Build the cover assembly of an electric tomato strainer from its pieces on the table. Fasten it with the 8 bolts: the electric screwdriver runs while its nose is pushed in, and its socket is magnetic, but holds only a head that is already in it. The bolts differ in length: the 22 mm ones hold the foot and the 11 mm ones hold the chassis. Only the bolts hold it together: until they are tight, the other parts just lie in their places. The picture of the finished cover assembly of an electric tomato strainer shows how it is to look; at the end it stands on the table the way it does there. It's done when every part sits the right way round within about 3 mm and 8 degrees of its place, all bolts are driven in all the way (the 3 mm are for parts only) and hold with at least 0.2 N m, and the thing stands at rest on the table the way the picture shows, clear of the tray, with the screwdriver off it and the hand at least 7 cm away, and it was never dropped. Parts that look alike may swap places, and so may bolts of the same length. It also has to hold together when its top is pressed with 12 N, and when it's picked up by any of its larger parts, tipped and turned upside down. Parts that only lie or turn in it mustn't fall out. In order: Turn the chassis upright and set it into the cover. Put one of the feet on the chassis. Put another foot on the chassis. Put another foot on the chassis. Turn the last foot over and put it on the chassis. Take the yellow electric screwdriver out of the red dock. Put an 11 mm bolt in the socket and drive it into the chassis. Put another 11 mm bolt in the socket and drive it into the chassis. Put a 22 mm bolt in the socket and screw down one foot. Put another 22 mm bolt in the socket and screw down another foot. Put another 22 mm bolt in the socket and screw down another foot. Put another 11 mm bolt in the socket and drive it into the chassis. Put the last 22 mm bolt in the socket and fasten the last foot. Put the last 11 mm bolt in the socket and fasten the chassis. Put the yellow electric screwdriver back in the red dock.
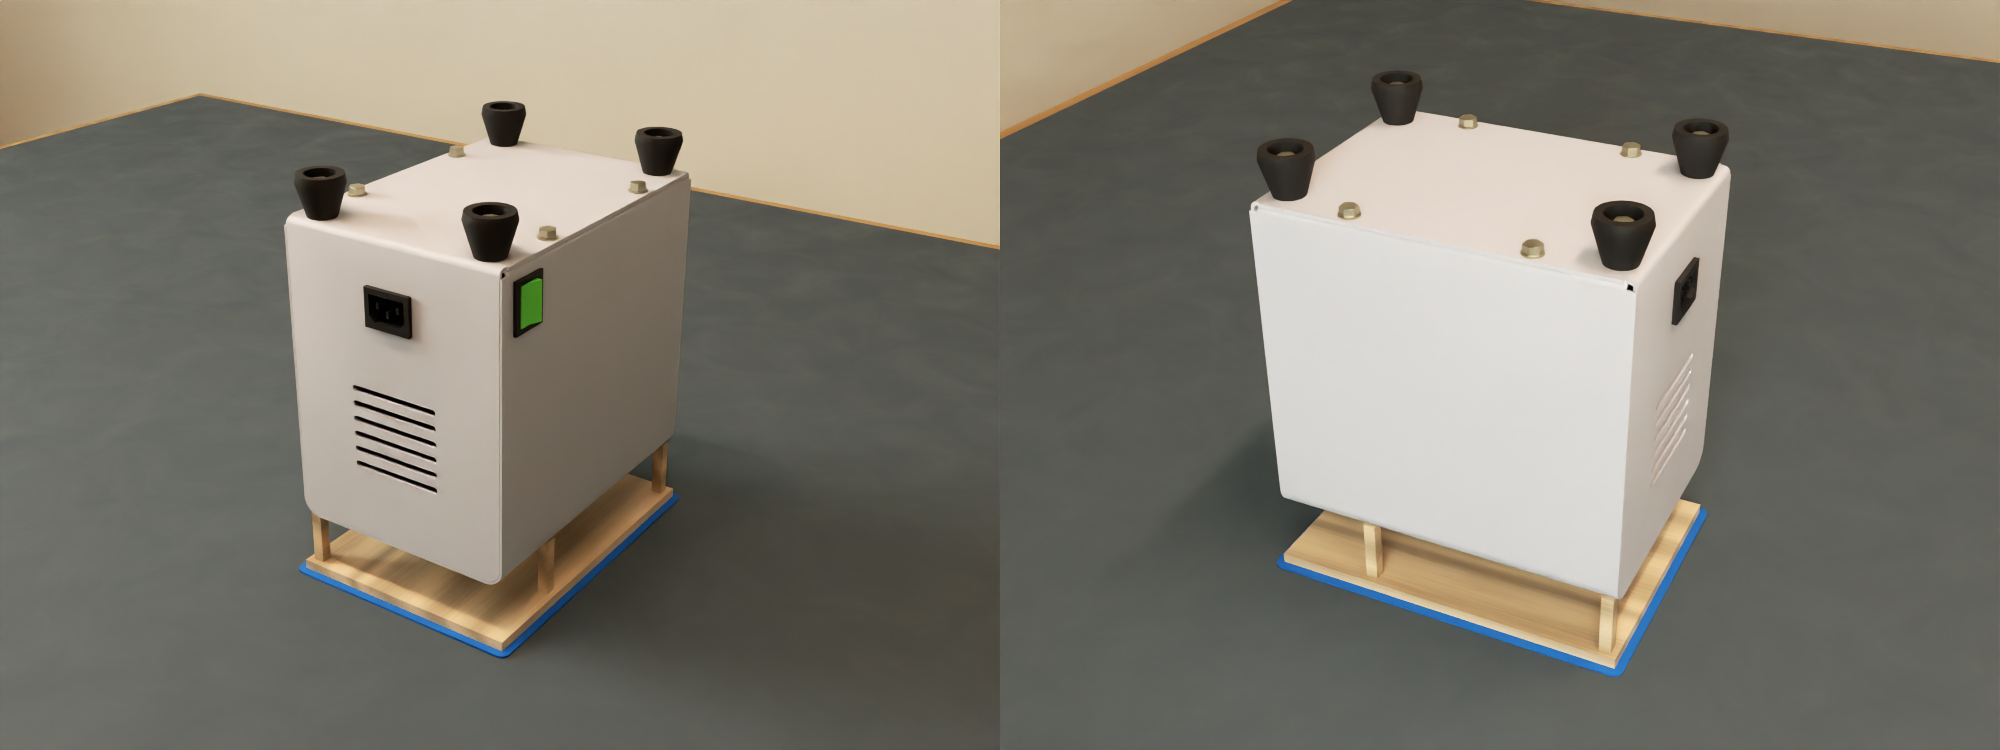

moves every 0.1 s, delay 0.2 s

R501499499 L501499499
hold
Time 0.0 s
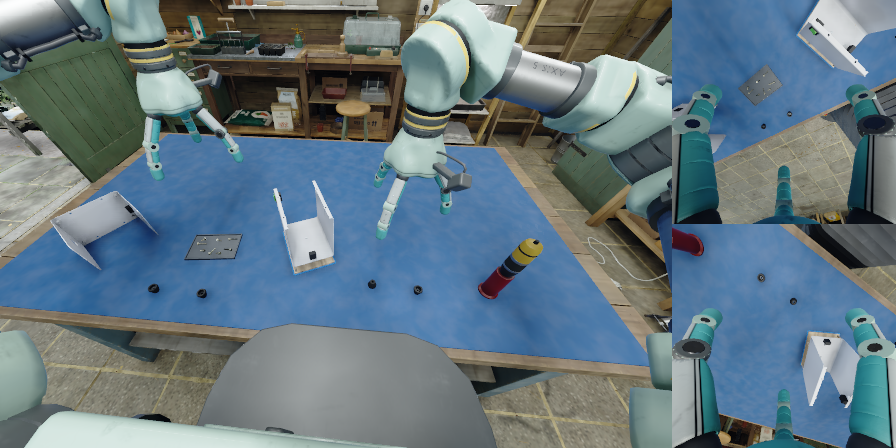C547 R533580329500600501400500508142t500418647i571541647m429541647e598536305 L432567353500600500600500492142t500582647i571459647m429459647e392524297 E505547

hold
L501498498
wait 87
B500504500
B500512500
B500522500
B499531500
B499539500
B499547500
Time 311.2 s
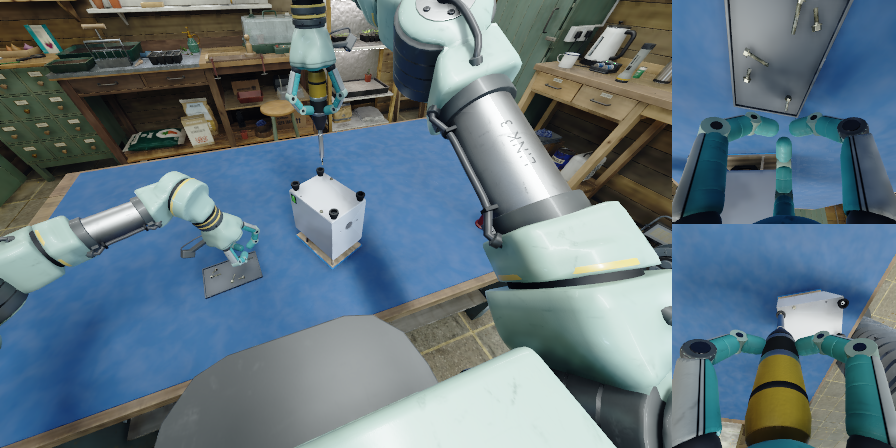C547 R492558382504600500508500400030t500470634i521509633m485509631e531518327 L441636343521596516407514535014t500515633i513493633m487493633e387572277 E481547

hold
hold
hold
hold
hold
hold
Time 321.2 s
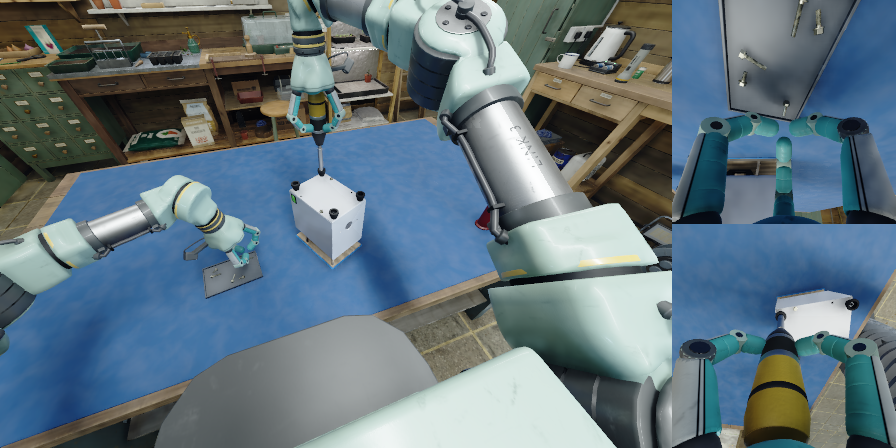C547 R491567381504600501508500400031t500470634i521509633m485508631e537522331 L440638343520597517407514533014t500515633i513493633m487493633e387573277 E481547

hold
R501505499
hold
hold
hold
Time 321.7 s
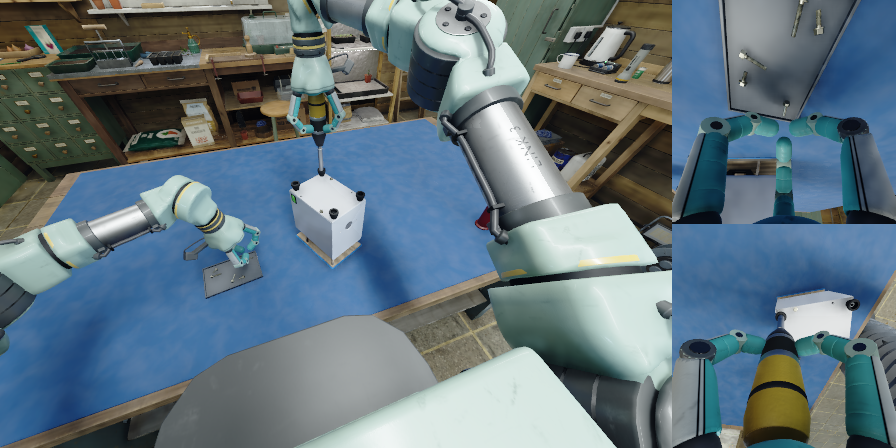C547 R491568381504600501508500400031t500470634i521509633m485508631e537522331 L440638343520597517407514533014t500515633i513493633m487493633e387573277 E481547

hold
hold
hold
hold
hold
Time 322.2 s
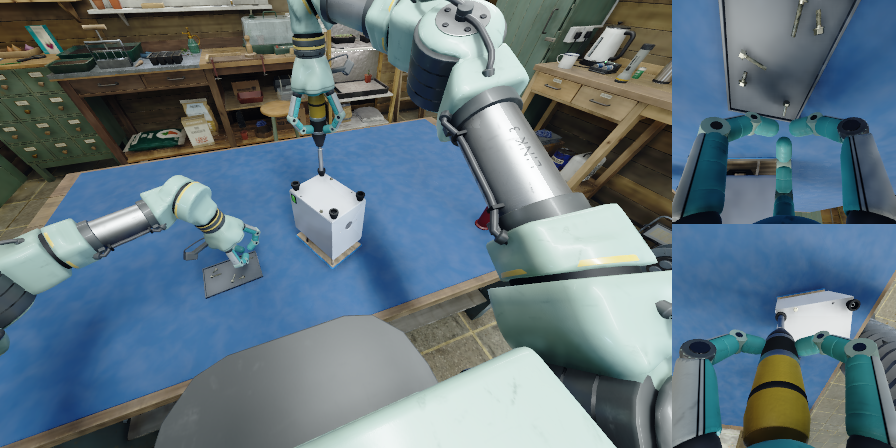C547 R491568381504600500508500400031t500470634i521509633m485508631e537522331 L440638343520597517407514533014t500515633i513493633m487493633e387573277 E481547

R501504498
R501505498
R501507498i481487485
R501508498m516490487
R501510499
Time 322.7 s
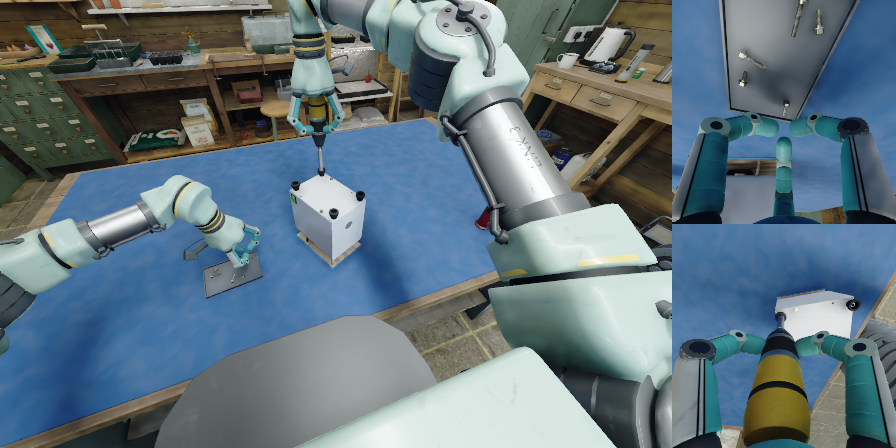C547 R491569381504600501508500400031t500470634i521509633m485508631e538522331 L440638343520597517407514533014t500515633i513493633m487493633e387573277 E481547

R500512499
R500514500
R500516500t500517491i478491486m515491489
R501516500
R501517500
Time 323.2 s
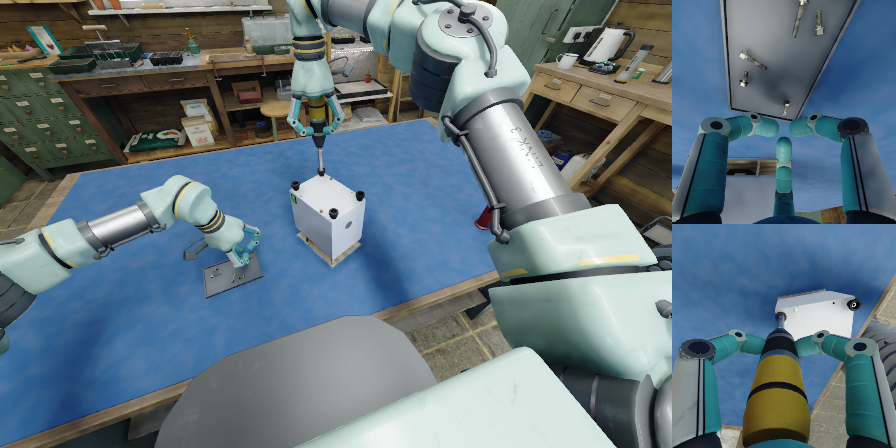C547 R491569381503600501508501400031t500470634i521508633m485509630e538523332 L440638344520596517407514533014t500515633i513493633m487493633e387573278 E481547

hold
hold
hold
hold
hold
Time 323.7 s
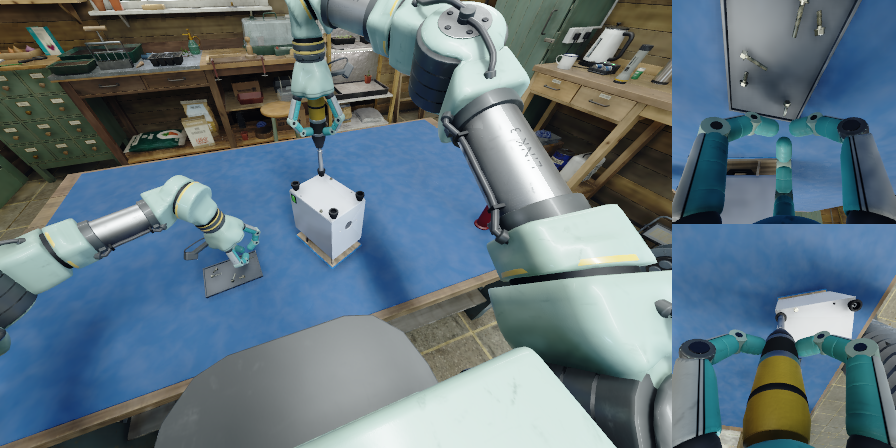C547 R491569382503600502508502400031t500470633i521509632m484509630e538523332 L440638344520596517407514533014t500515633i513493633m487493633e387574278 E481547

hold
hold
hold
hold
hold
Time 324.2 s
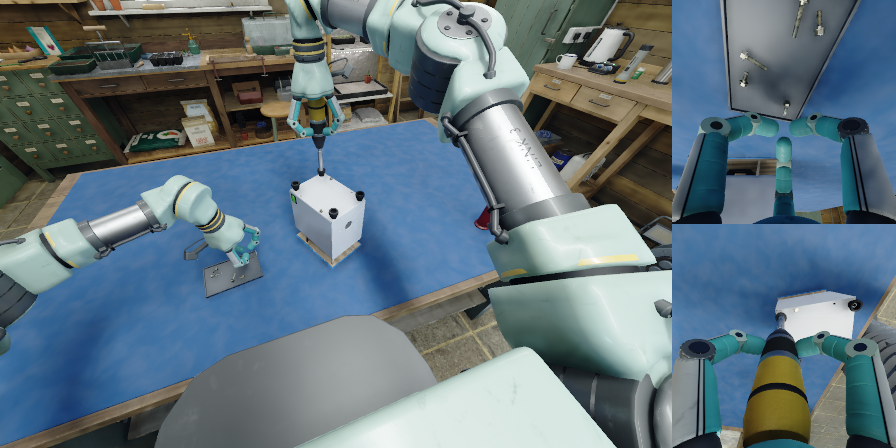C547 R491570382504600502508502400031t500470633i521509632m484509630e538523332 L440638344520596517407514533014t500515633i513493633m487493633e387574278 E481547

hold
hold
hold
hold
R501514500498501500500
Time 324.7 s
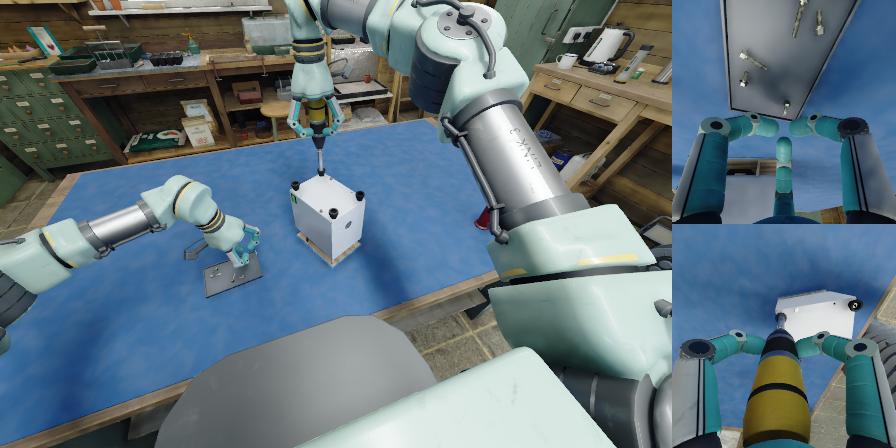C547 R491570382504600502508502400031t500470633i521509632m484509630e538523332 L440638344520596517407514533014t500515633i513493633m487493633e387574278 E481547

hold
hold
hold
hold
hold
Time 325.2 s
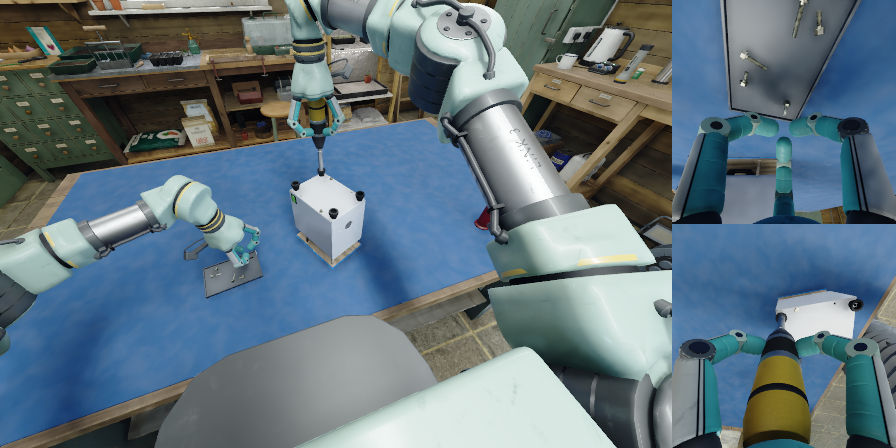C547 R491570382503600502507502400031t500470633i521509633m485509630e538523332 L440638344520596517407514533014t500515633i513493633m487493633e387573278 E481547

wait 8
L500501500
L500503500
L500508501
L499513501
L499516501
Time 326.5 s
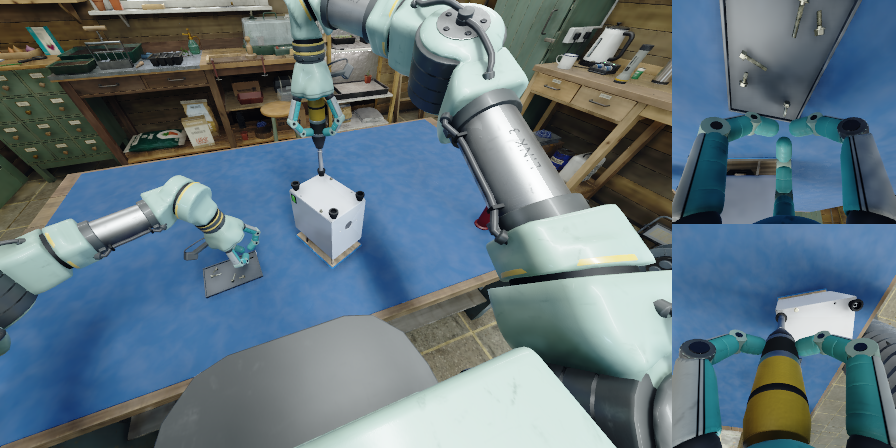C547 R491570382503600502507501400031t500470633i521509633m485509630e538523332 L440638344520596517407514533014t500515633i513493633m487493633e387574278 E481547

L499515501
L500512501
L500508501
hold
hold
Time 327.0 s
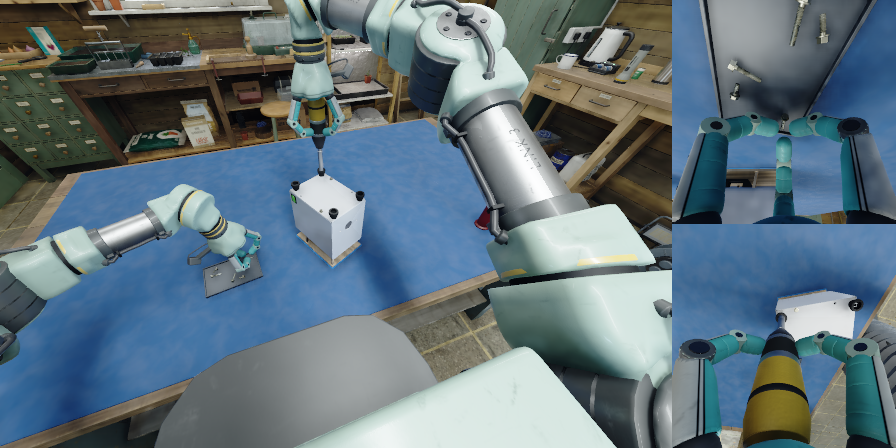C547 R491570382503600502507501400031t500470633i521509633m485509630e538523332 L439644344520596517407514533014t500515633i513493633m487493633e388577278 E481547

hold
L501500500
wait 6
L500500500
L500501500
Lt500497500i498501500m501501500
Lt500494500i495502500m504503500
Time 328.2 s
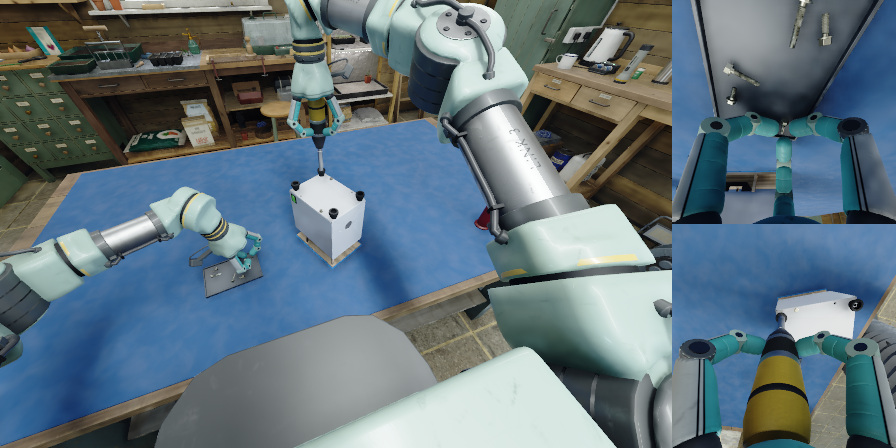C547 R491570382503600502507501400031t500470633i521509633m485509630e538523332 L439645344520596517407514533014t500515633i513493633m487493633e388578278 E481547

hold
L501500500t500495500i495502500m504502500
Lt500495500i495503500m505502500
Lt500497500i498502500m505502500
L501501500t500501500i501500500m505503500
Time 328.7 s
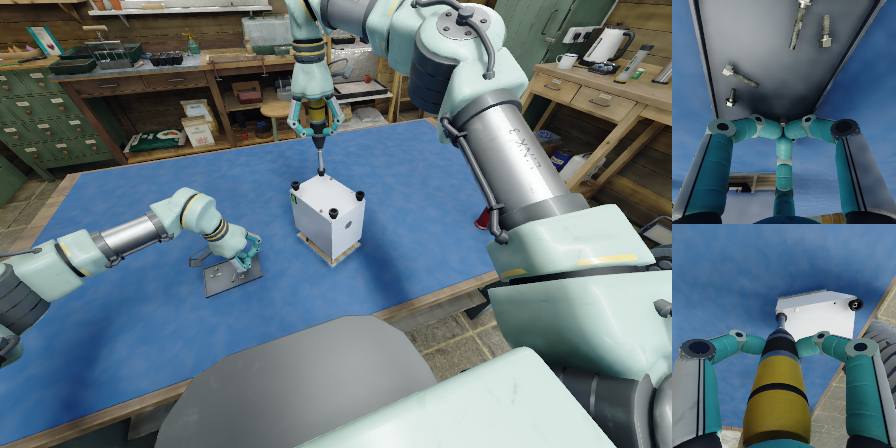C547 R491570382503600502507501400031t500470633i521509633m485509630e538523332 L439646344520596517407514533003t500509633i509495633m491495633e388578278 E481547

Lt500496497i495503496m503502497
Lt500492494i490506492m508505493
L500502500t500488491i485508487m512507488
Lm511507490
L500500500i486509488
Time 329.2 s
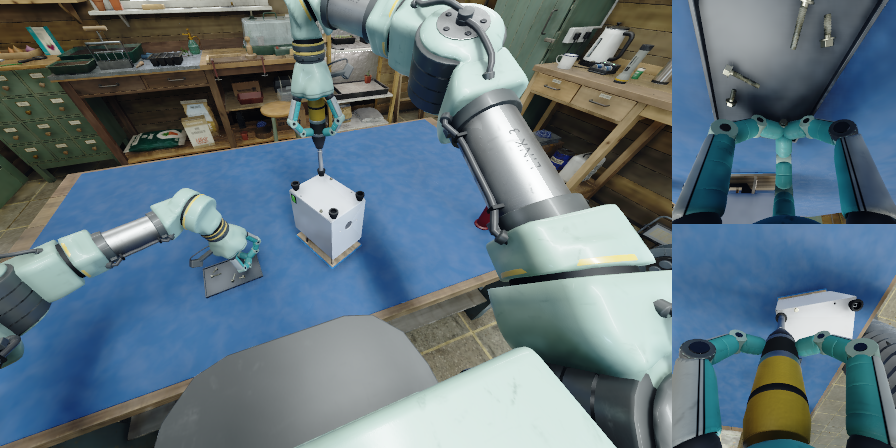C547 R491570382503600502507502400031t500470633i521509633m485509630e538523332 L439646344520596517407514533000t500508633i508495633m494496632e388578278 E481547

Lt500489492
L500500498
L500500495m511507491
L501501493
L501500492
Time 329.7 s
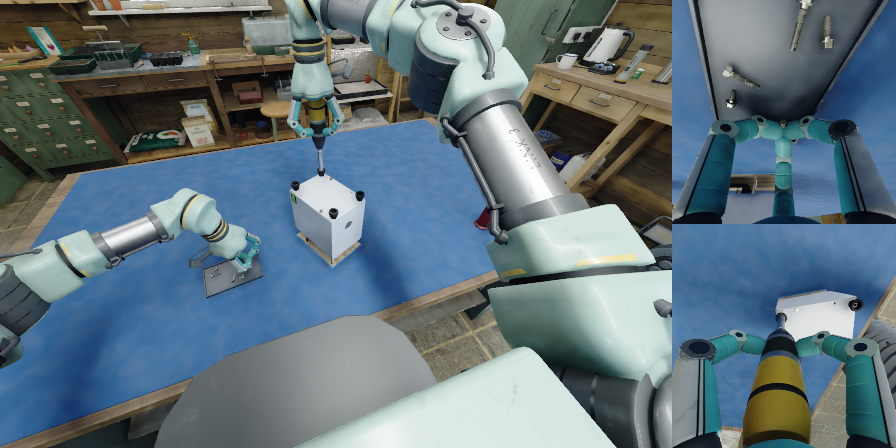C547 R491570382503600502507501400031t500470633i521509633m485509630e538523332 L439646344520596517407514533000t500507633i507495633m494496632e388578278 E481547

L501500493
L500501496
hold
L500500500
hold
